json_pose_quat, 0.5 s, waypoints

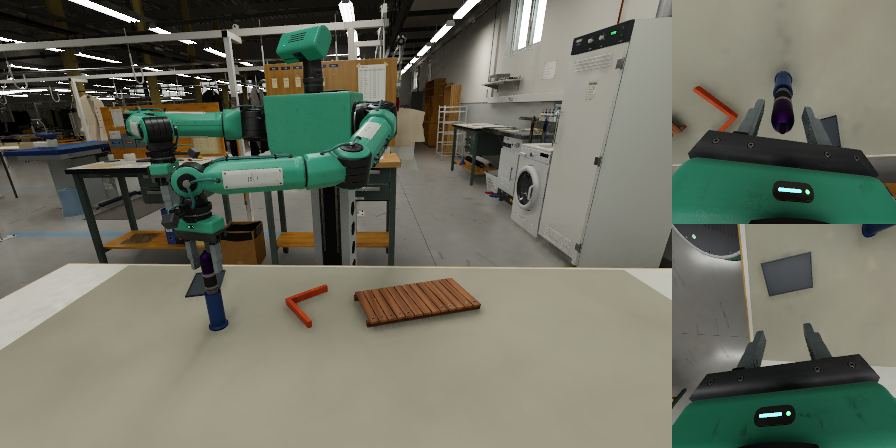R 505 -300 267, 0 0 -100, 90 44 0, 56. L 676 -67 171, 0 0 -100, -5 -100 0, 56. Base. Camera 1254 449 515, -90 -29 -33, -29 95 -4
{"right": {"position": [0.505, -0.300, 0.267], "rotation": [0.002, -0.527, -0.850, -0.002], "gripper": 0.056}, "left": {"position": [0.676, -0.067, 0.171], "rotation": [0.002, -1.000, 0.026, -0.002], "gripper": 0.056}, "base": [0.000, 0.000, 0.000]}

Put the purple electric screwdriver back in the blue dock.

{"right": {"position": [0.505, -0.299, 0.267]}, "left": {"position": [0.676, -0.067, 0.231], "rotation": [0.001, -1.000, 0.025, -0.002]}}
